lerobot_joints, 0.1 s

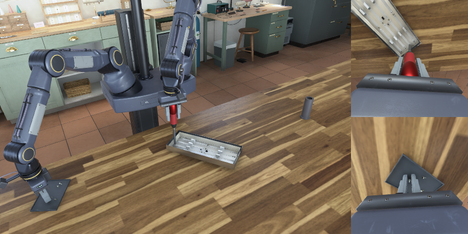R joints 43 58 -11 61 -3 49 -151, 423 -598 17, -2 6 -100, -97 -25 0, 10. L joints -40 50 -6 101 -14 45 38, 385 -41 161, -6 1 -100, -16 -99 0, 35. Torso joints 563. Base. Camera 1233 -435 742, -76 37 -53, 46 89 -6
{"right_j1.pos": 43.5, "right_j2.pos": 57.6, "right_j3.pos": -11.4, "right_j4.pos": 61.5, "right_j5.pos": -3.0, "right_j6.pos": 49.1, "right_j7.pos": -151.1, "right_grip.pos": 9, "left_j1.pos": -39.6, "left_j2.pos": 50.2, "left_j3.pos": -5.9, "left_j4.pos": 100.6, "left_j5.pos": -14.3, "left_j6.pos": 45.0, "left_j7.pos": 38.1, "left_grip.pos": 32, "t1.pos": 563.0, "forward.pos": 0.0, "left.pos": 0.0, "turn_left.pos": 0.0}

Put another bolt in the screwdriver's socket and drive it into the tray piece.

{"right_j1.pos": 43.4, "right_j2.pos": 57.3, "right_j3.pos": -11.5, "right_j4.pos": 61.7, "right_j5.pos": -3.0, "right_j6.pos": 49.2, "right_j7.pos": -151.1, "right_grip.pos": 19, "left_j1.pos": -39.7, "left_j2.pos": 50.2, "left_j3.pos": -5.9, "left_j4.pos": 100.6, "left_j5.pos": -14.3, "left_j6.pos": 44.8, "left_j7.pos": 38.1, "left_grip.pos": 23, "t1.pos": 562.9, "forward.pos": 0.0, "left.pos": -0.2, "turn_left.pos": 0.0}
